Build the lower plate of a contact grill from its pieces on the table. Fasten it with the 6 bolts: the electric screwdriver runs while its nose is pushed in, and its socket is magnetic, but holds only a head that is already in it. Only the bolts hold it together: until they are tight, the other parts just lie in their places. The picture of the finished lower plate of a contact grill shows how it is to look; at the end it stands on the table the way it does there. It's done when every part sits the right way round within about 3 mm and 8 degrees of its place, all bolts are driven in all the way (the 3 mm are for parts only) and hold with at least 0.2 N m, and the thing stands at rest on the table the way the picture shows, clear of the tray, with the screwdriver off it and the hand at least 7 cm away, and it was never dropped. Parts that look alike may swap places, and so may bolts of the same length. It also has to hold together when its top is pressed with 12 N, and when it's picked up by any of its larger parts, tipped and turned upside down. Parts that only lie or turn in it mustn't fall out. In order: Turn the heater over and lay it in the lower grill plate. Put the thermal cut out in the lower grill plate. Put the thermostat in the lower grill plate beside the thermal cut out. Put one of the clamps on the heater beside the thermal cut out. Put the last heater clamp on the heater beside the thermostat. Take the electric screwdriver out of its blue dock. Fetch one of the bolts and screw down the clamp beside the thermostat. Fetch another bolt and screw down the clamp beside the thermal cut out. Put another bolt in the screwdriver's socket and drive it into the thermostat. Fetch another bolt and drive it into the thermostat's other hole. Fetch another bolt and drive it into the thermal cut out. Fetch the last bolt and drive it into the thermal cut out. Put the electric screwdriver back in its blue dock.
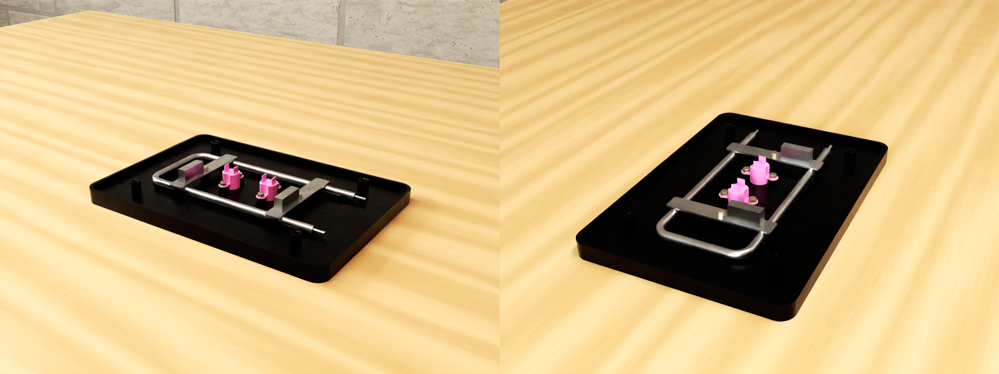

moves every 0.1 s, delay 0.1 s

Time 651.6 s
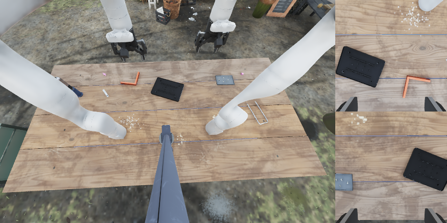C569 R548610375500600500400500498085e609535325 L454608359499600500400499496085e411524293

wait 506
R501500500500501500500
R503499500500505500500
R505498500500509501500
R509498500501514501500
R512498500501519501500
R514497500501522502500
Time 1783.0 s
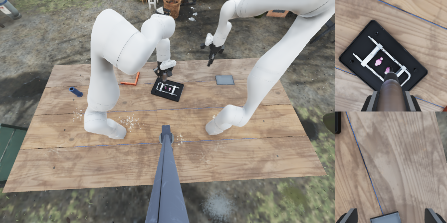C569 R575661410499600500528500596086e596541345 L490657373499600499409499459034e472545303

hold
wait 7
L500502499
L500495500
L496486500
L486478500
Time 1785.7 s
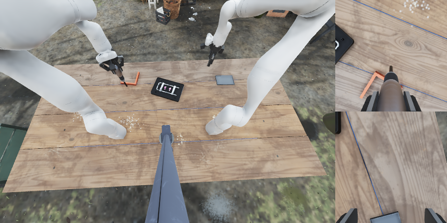C569 R575661410499600500528500596086e596541345 L416638368500600500409500459034e427526296

L446493497
L445493497
L445492497e502503519
L445491498
L445493497
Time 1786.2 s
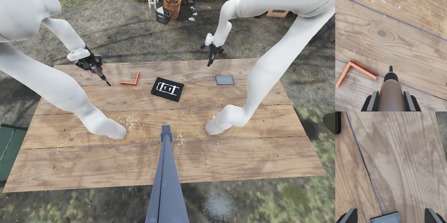C569 R575661410499600500528500596086e596541345 L387634367500600500409500459034e424526302

L445495496
L445494495
L444492495
L446491497500500501500
L447491499
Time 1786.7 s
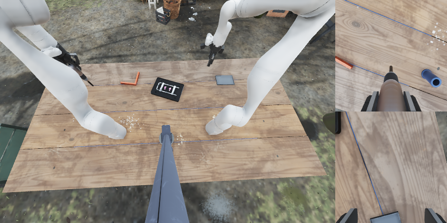C569 R575661410499600500528500596086e596541345 L358631365500600500409500459034e419530318

L446493497
L447494495
L451493496
L456493498
L462496498
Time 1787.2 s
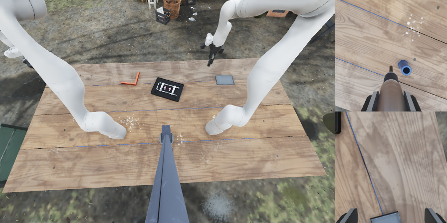C569 R575661410499600500528500596086e596541345 L330627364499600499409499459034e404536334

L471501498
L484506499
L494508500
hold
hold
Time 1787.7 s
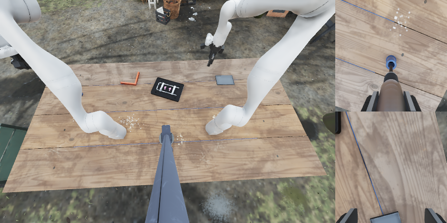C569 R575661410499600500528500596086e596541345 L318628363499600500409499459034e394541339

hold
L500499500
hold
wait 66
L500502500
L500509501
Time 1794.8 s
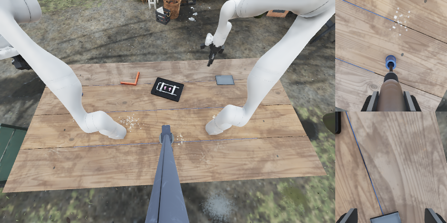C569 R575661410499600500528500596086e596541345 L318629363499600500409499459034e394541339

L500518502
L499525502
L498529501
L499533500e496510513
L500533500
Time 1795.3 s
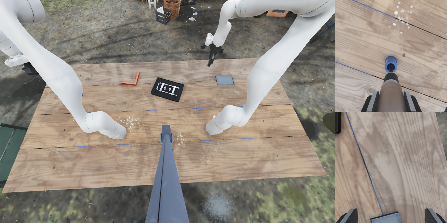C569 R575661410499600500528500596086e596541345 L317641364499600500409499459034e393543342

L500529501
L500522500
L500515499
L500508499
hold
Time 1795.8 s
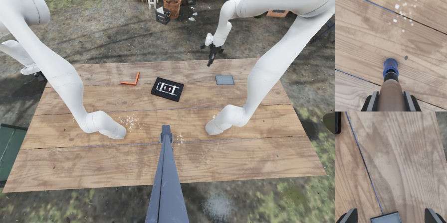C569 R575661410499600500528500596086e596541345 L317654364499600500409499459034e391547347

hold
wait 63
L501500500
L501502499
L501503499
L501503500
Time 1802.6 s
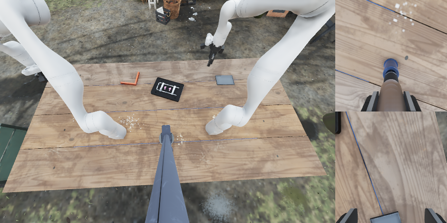C569 R575661410499600500528500596086e596541345 L317655364499600500409499459034e391547348

L500504500
L500505500
L500505499
L500503500
L500502500
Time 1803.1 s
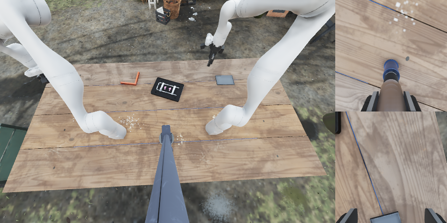C569 R575661410499600500528500596086e596541345 L317657363499600500409499459034e391548348

hold
hold
hold
Le496497495
hold
hold
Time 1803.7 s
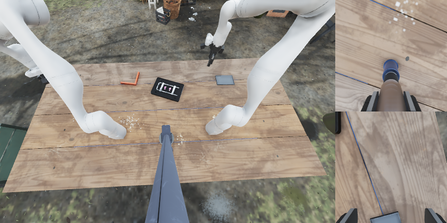C569 R575661410499600500528500596086e596541345 L317658364499600500409498459034e390548348

hold
L500501500500500499524
hold
L501501500500500500500
hold
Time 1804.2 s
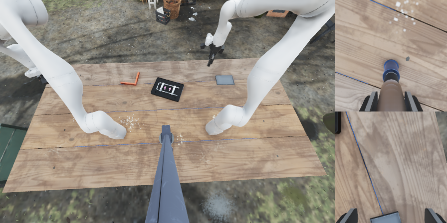C569 R575661410499600500528500596086e596541345 L317658363499600500409499459049e389547347

hold
hold
L500498500500500500527
L500493500
L500485499
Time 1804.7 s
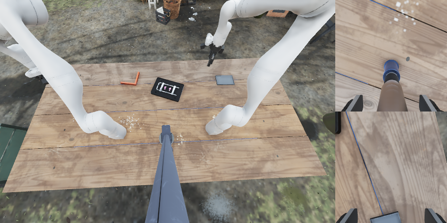C569 R575661410499600500528500596086e596541345 L318658363499600500409499459084e390547347

L500476499
L499470499
L500465499
L501464499
L500468501
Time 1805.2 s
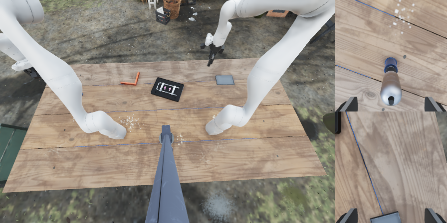C569 R575661410499600500528500596086e596541345 L318643363499600500409499459085e392543342

L499474501
L499482501
L499488500
L500495500
hold
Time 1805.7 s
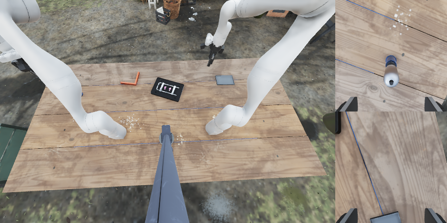C569 R575661410499600500528500596086e596541345 L318632363499600500409499459085e394541339

hold
hold
hold
hold
hold
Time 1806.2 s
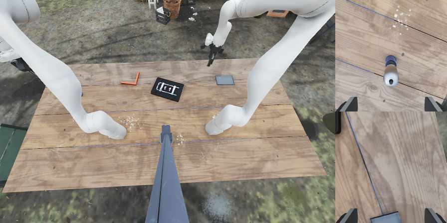C569 R575661410499600500528500596086e596541345 L317632363499600500409499459085e393541339

hold
hold
hold
hold
hold
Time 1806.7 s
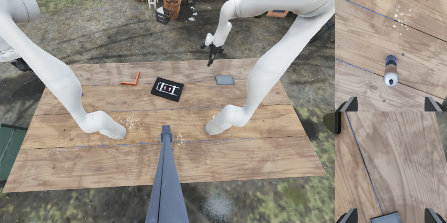C569 R575661410499600500528500596086e596541345 L317632363499600500409499459085e393541339

done
